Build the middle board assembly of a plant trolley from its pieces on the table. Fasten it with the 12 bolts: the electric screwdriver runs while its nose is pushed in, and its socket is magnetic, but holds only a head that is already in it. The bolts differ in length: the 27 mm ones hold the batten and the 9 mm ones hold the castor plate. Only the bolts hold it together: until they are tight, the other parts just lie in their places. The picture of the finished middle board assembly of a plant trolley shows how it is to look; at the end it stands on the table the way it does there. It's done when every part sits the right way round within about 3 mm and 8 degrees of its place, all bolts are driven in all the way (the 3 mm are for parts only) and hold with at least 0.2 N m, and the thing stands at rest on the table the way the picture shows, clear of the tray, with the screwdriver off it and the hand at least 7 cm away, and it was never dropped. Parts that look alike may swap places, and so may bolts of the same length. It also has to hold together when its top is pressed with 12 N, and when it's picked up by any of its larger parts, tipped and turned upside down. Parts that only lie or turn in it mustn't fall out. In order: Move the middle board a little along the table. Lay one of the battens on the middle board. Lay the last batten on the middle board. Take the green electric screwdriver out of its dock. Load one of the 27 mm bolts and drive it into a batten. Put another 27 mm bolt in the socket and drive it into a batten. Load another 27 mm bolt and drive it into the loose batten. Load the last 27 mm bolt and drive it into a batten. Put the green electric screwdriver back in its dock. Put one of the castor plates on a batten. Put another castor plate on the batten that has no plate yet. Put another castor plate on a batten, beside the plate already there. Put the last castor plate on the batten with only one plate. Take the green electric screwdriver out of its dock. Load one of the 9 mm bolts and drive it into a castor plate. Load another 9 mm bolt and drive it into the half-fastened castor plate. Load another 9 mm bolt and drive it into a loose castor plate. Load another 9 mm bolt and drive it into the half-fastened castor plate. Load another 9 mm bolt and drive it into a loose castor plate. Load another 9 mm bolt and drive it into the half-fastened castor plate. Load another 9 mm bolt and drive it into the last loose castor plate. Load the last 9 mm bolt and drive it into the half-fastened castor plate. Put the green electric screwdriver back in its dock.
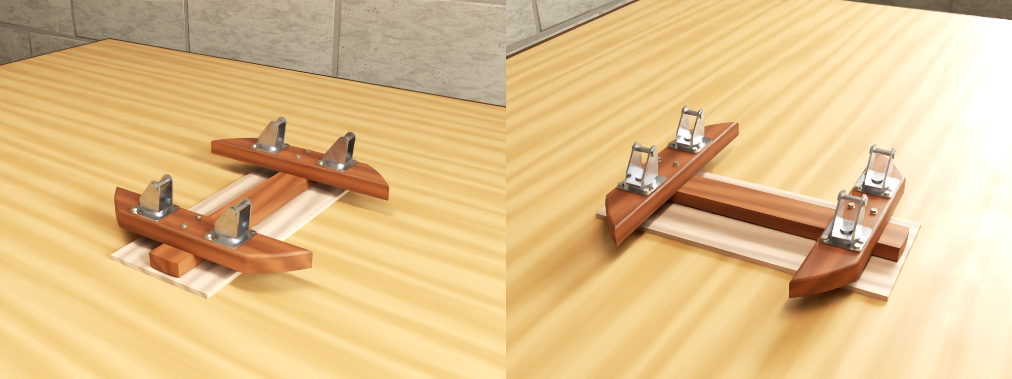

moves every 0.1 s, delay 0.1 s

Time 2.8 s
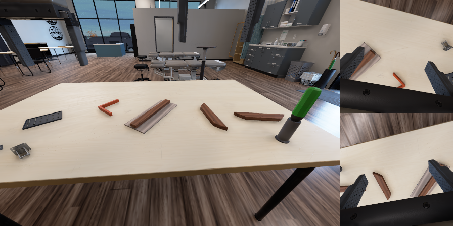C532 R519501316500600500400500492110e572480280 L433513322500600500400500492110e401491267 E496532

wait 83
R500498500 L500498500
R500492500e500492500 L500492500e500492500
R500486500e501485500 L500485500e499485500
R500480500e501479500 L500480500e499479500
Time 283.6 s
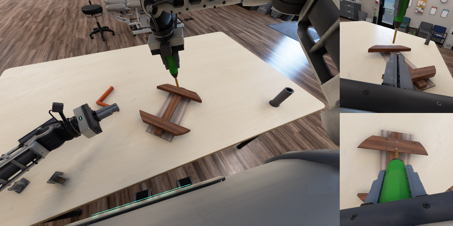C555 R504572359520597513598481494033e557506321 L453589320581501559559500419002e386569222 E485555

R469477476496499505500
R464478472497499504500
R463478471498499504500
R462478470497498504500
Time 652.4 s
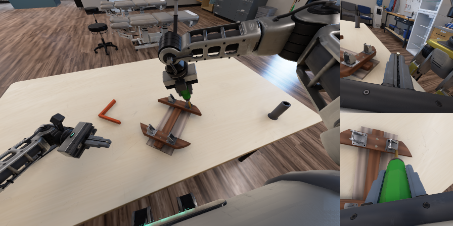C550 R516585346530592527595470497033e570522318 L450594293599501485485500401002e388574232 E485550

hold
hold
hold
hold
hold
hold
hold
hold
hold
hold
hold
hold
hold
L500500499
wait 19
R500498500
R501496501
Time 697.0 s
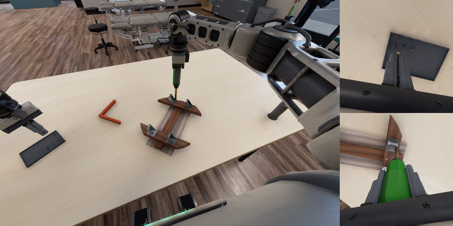C550 R508585372500600500499500600033e559531321 L372612313522597492446505416002e382550250 E485550

R500505500 L556491485489494475500
R500506500 L556491485489494474500
L556490485490493475500
L555490485490493475500
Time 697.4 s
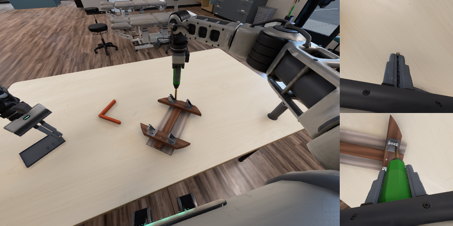C550 R508585372500600500499500600033e559531321 L396608307556581482457510410002e382555247 E485550

L554489485489494475500
L554488486489494474500
L554487487490493475500
L553487488490493475500
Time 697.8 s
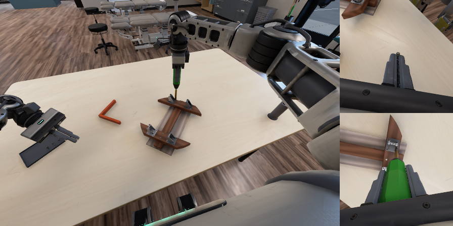C550 R508585372500600500499500600033e559531321 L416604301580556478467509406002e383560243 E485550

L553487488489494475500
L550488489490494476500
L543488491491494478500
L534490493493495482500e506513490
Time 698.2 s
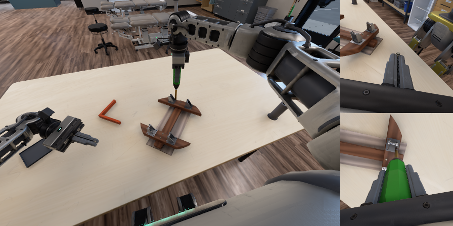C550 R508585372500600500499500600033e559531321 L441597295597517481480504402002e386571235 E485550

L523493495495497488500
L514496497497498493500
R500505500 L506498499
hold
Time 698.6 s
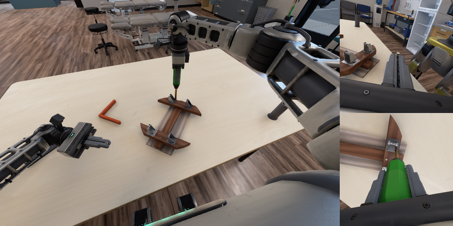C550 R508585372500600500499500600033e558531321 L450594293599500485485500401002e388574233 E485550

hold
hold
hold
hold
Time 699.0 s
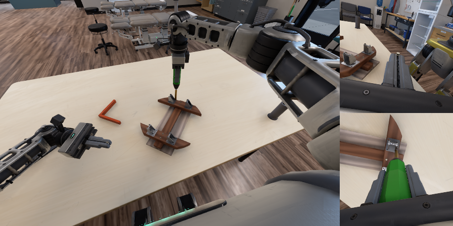C550 R508585372500600500499500600033e558531321 L450594293599500485485500401002e388574233 E485550

hold
hold
hold
hold
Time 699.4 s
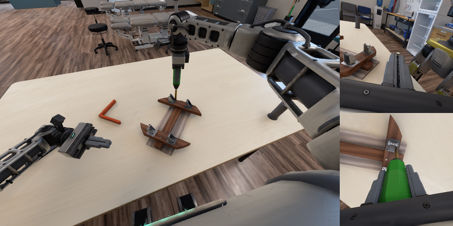C550 R508585372500600500499500600033e558531321 L450594293599500485485500401002e388574233 E485550

hold
hold
hold
hold
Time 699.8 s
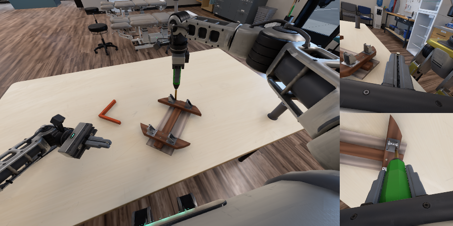C550 R508585372500600500499500600033e558531321 L450594293599500485485500401002e388574233 E485550

hold
hold
hold
hold
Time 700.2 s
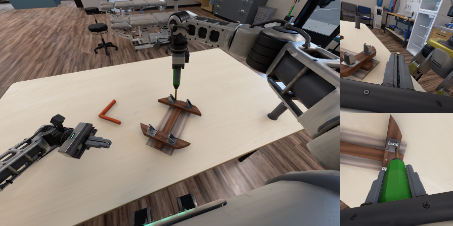C550 R508585372500600500499500600033e558531321 L450594293599500485485500401002e388574233 E485550

hold
hold
hold
hold
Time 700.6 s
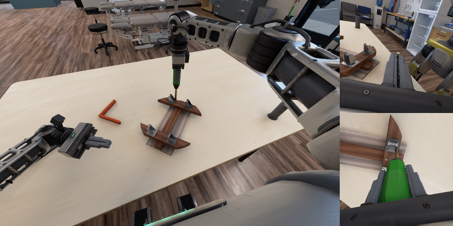C550 R508585372500600500499500600033e558531321 L450594293599500485485500401002e388574233 E485550

hold
hold
hold
hold
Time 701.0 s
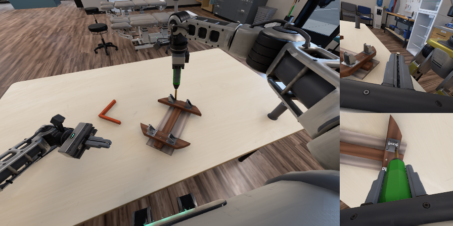C550 R508585372500600500499500600033e558531321 L450594293599500485485500401002e388574233 E485550

hold
R500505500
hold
hold
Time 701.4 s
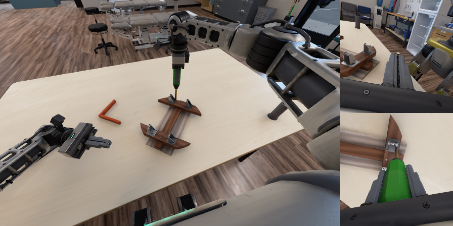C550 R508585372500600500499500600033e558531321 L450594293599500485485500401002e388574233 E485550

hold
hold
hold
hold
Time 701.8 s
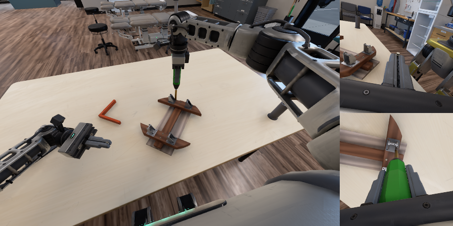C550 R508585372500600500499500600033e558531321 L450594293599500485485500401002e388574233 E485550

hold
R500505500
hold
hold
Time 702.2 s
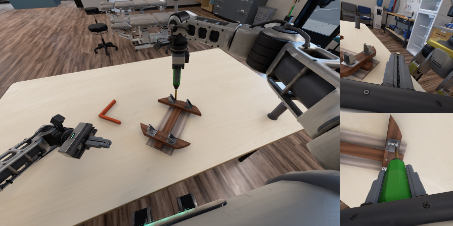C550 R508585372500600500499500600033e558531321 L450594293599500485485500401002e388574233 E485550

hold
hold
R500505500
hold
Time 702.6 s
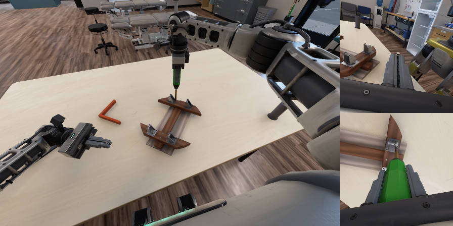C550 R508585372500600500499500600033e558531321 L450594293599500485485500401002e388574233 E485550

hold
hold
R500506500
hold
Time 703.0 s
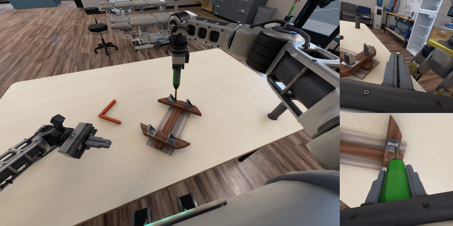C550 R508586372500600500499500600033e558531321 L450594293599500485485500401002e388574233 E485550

hold
hold
hold
hold
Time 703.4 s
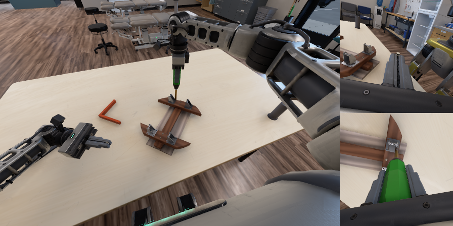C550 R508586372500600500499500600033e558531321 L450594293599500485485500401002e388574233 E485550

hold
hold
hold
hold
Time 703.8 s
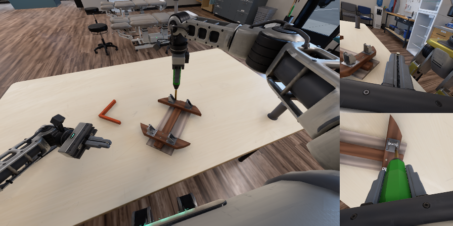C550 R508586372500600500499500600033e558531321 L450594293599500485485500401002e388574233 E485550

hold
hold
hold
hold
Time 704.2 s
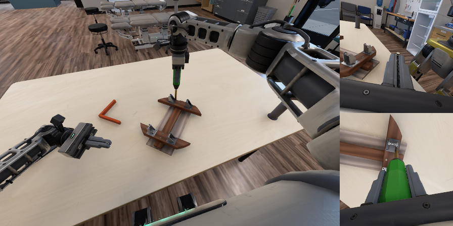C550 R508586372500600500499500600033e558531321 L450594293599500485485500401002e388574233 E485550

hold
hold
hold
hold
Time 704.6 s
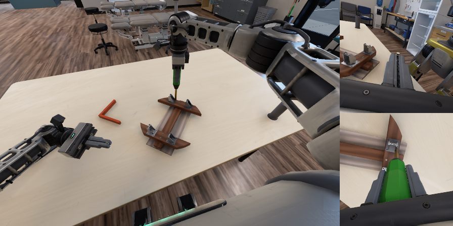C550 R508586372500600500499500600033e558531321 L450594293599500485485500401002e388574233 E485550

hold
hold
hold
hold
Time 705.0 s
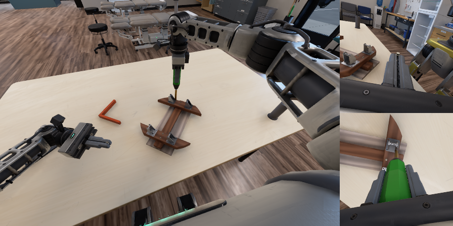C550 R508586372500600500499500600033e558531321 L450594293599500485485500401002e388574233 E485550

hold
hold
hold
hold
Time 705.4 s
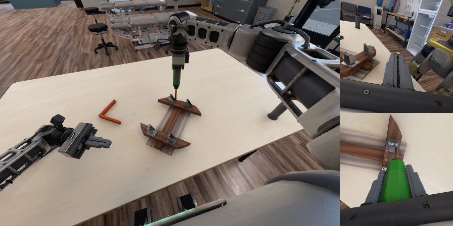C550 R508586372500600500499500600033e558531321 L450594293599500485485500401002e388574233 E485550

hold
hold
hold
R500504500
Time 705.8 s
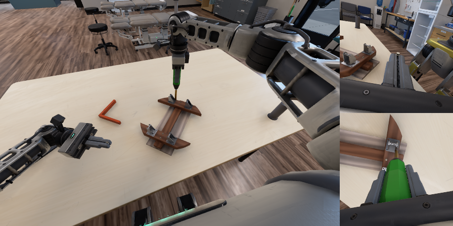C550 R508586372500600500499500600033e558531321 L450594293599500485485500401002e388574233 E485550

R500500500500498500500
R502498499501496502500
R507499496503497506500
R513501492506499511500
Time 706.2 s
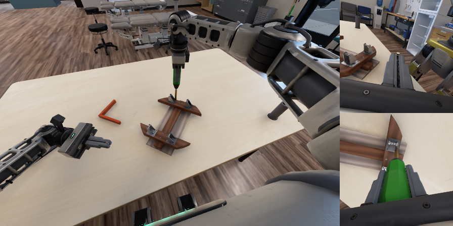C550 R508585372498600501496499600033e563531320 L450594293599500485485500401002e388574233 E485550

R517502490508500514500
R518503489509500515500
R518504488509500515500
R516503489509500514500
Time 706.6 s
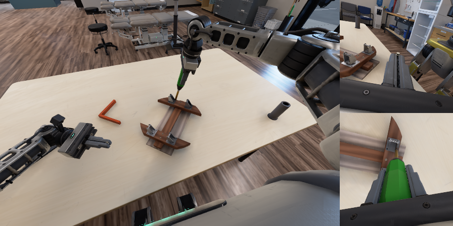C550 R514585368480597512497487599033e581534315 L450594293599500485485500401002e388574233 E485550

R511498493506500510500
R506494496502500505500
R502495498
hold
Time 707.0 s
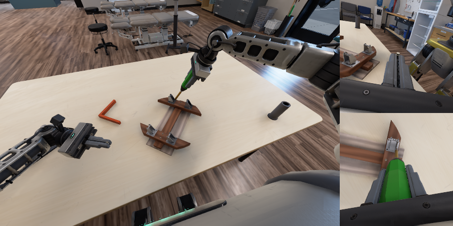C550 R519585364465591521500478597033e595536307 L449594293599500485485500401002e387573233 E485550

hold
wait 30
R500498500
R499495501500500499500
R497491502499500497500
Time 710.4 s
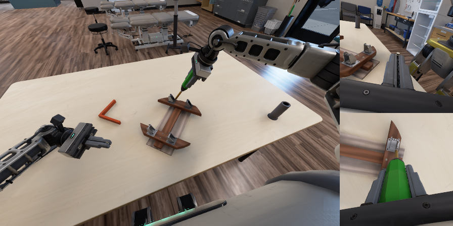C551 R520585364465591521500478598033e595536307 L450594293599500485485500401002e388574233 E485550

R493484504497500495500
R490478505495500493500
R486474501495500491500
R482473495495500491500
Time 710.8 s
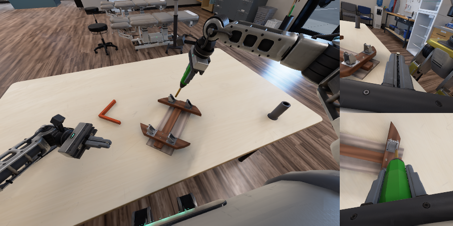C551 R517579366472595516498482598033e588533311 L450594293599500485485500401002e388574233 E485550

R477475486495501492500
R472479478496502494500
R468483469497502496500
R466485462498502497500
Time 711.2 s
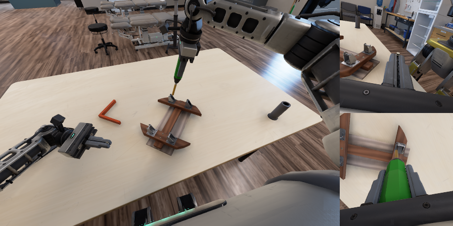C551 R506569359484598509499490600033e574526317 L450594293599500485485500401002e388574233 E485550

R465486459498502497500
R465486459498503497500
R465487459498503497500
R465486459498502497500
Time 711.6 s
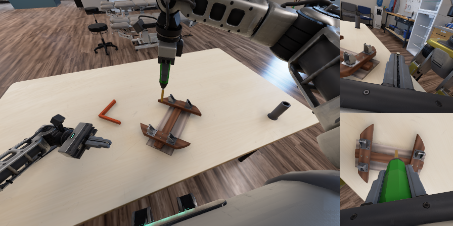C550 R491563341490599507502493600033e563522319 L450594293599500485485500401002e388574233 E485550

R465486459498502498500e466486501
R465486459498502498500
R466487459498502497500
R466486459497503497500
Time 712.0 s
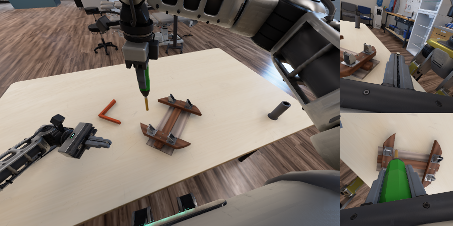C550 R478558326493600505505496600033e552517320 L450594293599500485485500401002e388573233 E485550

R466487459497503497500
R466488459498502498500
R468491461499502498500
R471494463
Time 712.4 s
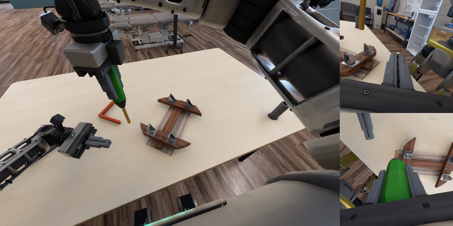C550 R463553308498600501508499600033e534512316 L450594293599500485485500401002e388573233 E485550

R477498470499501499500
R482502477
R489503486
R494503493
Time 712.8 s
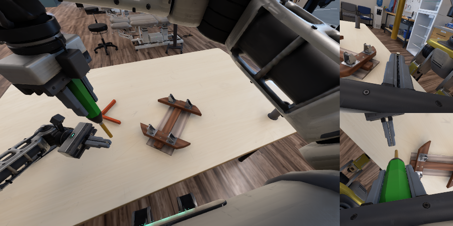C550 R452552295500600500510500599033e521510311 L450594293599500485485500401002e388573233 E485550

R497501497
hold
hold
hold
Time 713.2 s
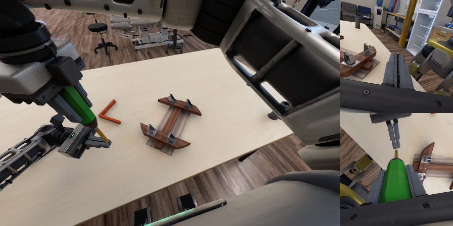C550 R450553292500600500510500599033e519510310 L450594293599500485485500401002e388573233 E485550

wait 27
R500500500
R499501501
R498502501
R496503501
R496504501
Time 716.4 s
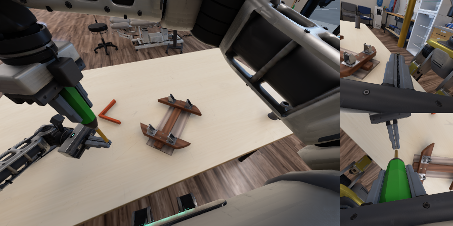C550 R450554293500600500510500599033e519511310 L450594293599500485485500401002e388573233 E485550

R498504501
R499503500 L500499500
R500501500
R500500500
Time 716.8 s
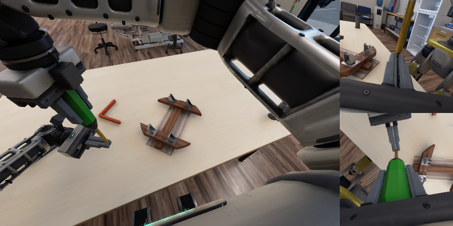C550 R449556293500600500510500599033e518512310 L450594293599500485485500401002e388573233 E485550

R500500501
hold
R500501499
hold
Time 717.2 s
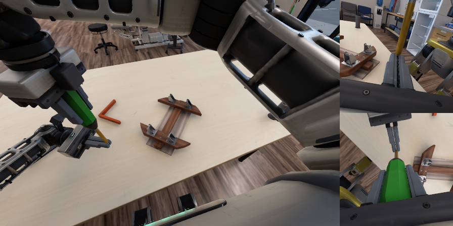C550 R449556293500600500510500599033e518512310 L450594293599501485485500401002e388573233 E485550

R501501500
R501501501500495500500
R501503500500486500500
R500503500500479499500
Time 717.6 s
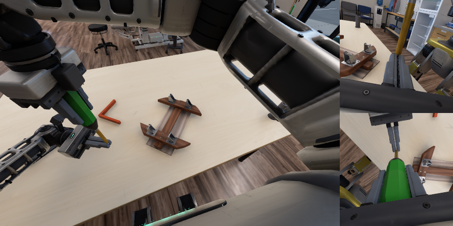C550 R449557293499600500501500600033e519513310 L450594293599501485485500401002e388573233 E485550

R500503500500475499500
R500503500500486500500
R501502499500512500500
R501501500500533500500
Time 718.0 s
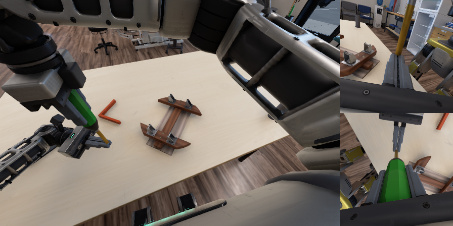C550 R449557293500600500488500599033e519513310 L450594293599501485485500401001e387573233 E485550

R501501500500541500500
R500501500500543500500
R500501500500544499500
R500501500500543499500
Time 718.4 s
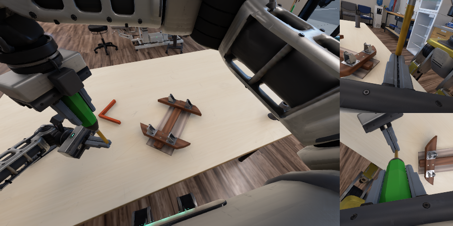C550 R449557293500600500547500588033e519511310 L450594293599501485485500401002e387573233 E485550

R500502500500543500500
R501502500500543500500
R500501499500543500500
R500501499500543500500
